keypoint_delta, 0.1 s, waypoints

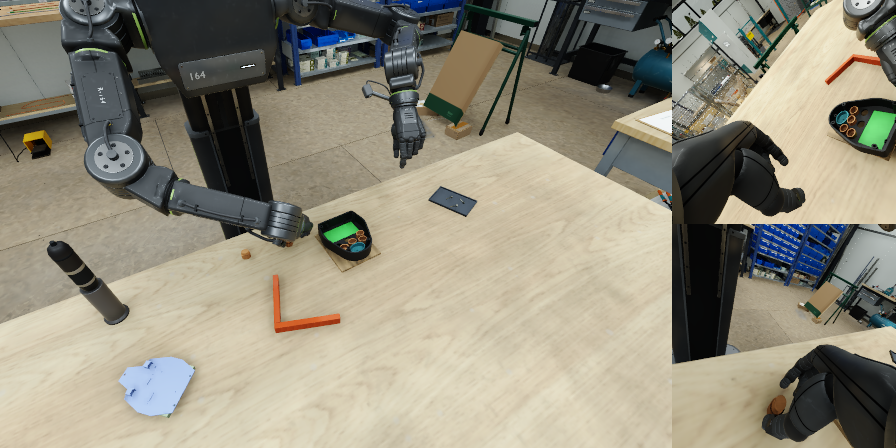R -125 595 567, -26 96 13, 41 -1 91, 21, tips 12 16 105, 13 63 105, 5 37 62, -8 34 55, -18 33 50. L 145 435 667, 0 100 1, -16 -1 99, 18, tips 13 -18 104, 12 -61 105, 5 -37 62, -8 -34 56, -18 -33 50. Base. Camera 617, -1 70 72, 100 1 0

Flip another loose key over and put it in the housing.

R499508501501500505498500496t500500500i500500500m500500499r500499499l500500500 L501500500500501495498501504t500500500i501500500m500500500r500500500l500500500 B500499500
